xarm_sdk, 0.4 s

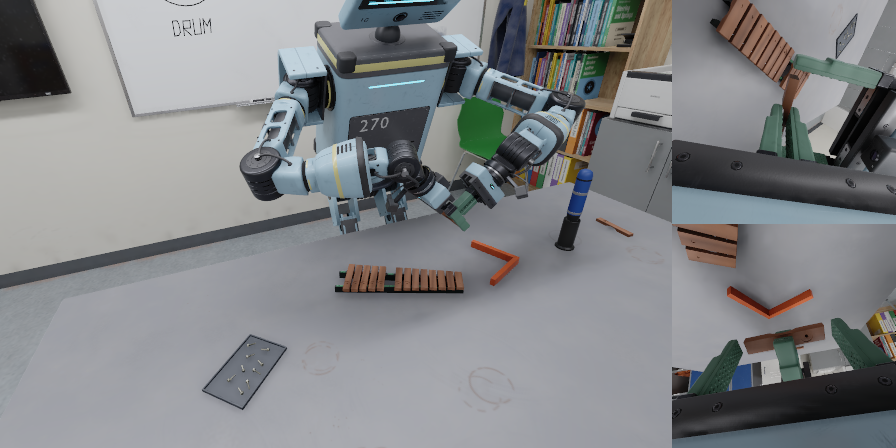R 452 -7 162, 1 64 -77, -100 0 -1, 102. L 452 4 161, 0 -77 -64, 0 -64 77, 6. Base. Camera 1098 -487 585, -84 25 -49, 32 95 -7
right.set_servo_cartesian([451.8, -6.5, 162.1, -179.1, 39.6, -89.4])
right.set_gripper_position(788)
left.set_servo_cartesian([451.9, 3.9, 161.0, 130.0, 0.3, 0.0])
left.set_gripper_position(49)
base.move(0.0, 0.0, 0.0)

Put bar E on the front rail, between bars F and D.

right.set_servo_cartesian([451.5, -5.0, 161.6, -179.0, 39.6, -89.9])
right.set_gripper_position(587)
left.set_servo_cartesian([451.9, 3.9, 161.1, 130.0, 0.3, 0.0])
left.set_gripper_position(0)
base.move(0.0, -0.2, 0.0)
